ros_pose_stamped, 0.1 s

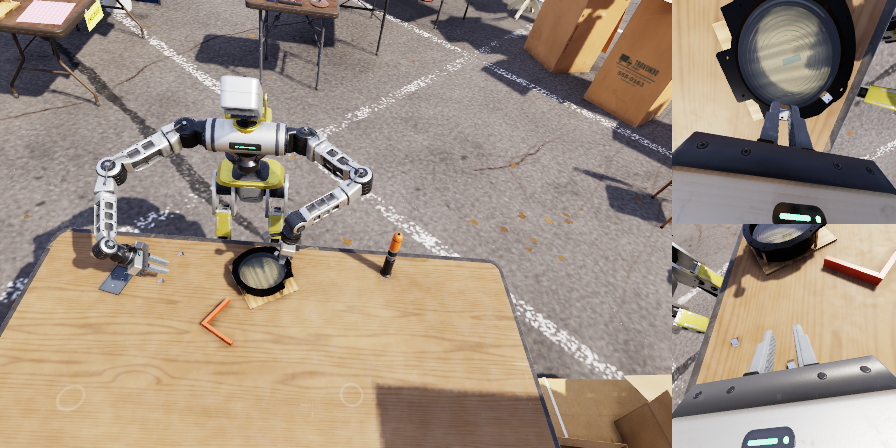R 475 -257 92, -16 75 -64, 98 21 0, 26. L 441 156 121, -1 -19 -98, -100 3 1, 13. Base. Camera 1431 153 1396, -67 12 -73, 5 99 12
right_pose: {position: {x: 0.4749, y: -0.2572, z: 0.0924}, orientation: {x: -0.571, y: -0.704, z: -0.266, w: 0.329}}
right_gripper: {position: 0.0261}
left_pose: {position: {x: 0.4406, y: 0.1558, z: 0.1210}, orientation: {x: 0.692, y: -0.715, z: 0.063, w: 0.071}}
left_gripper: {position: 0.0132}
base: {forward: 0.0000, left: 0.0000, turn_left: 0.000}

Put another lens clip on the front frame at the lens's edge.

right_pose: {position: {x: 0.4846, y: -0.3004, z: 0.0686}, orientation: {x: -0.573, y: -0.743, z: -0.213, w: 0.272}}
left_pose: {position: {x: 0.4418, y: 0.1694, z: 0.1041}, orientation: {x: 0.694, y: -0.719, z: 0.006, w: 0.010}}
left_gripper: {position: 0.0002}
base: {forward: 0.0000, left: -0.0001, turn_left: 0.000}
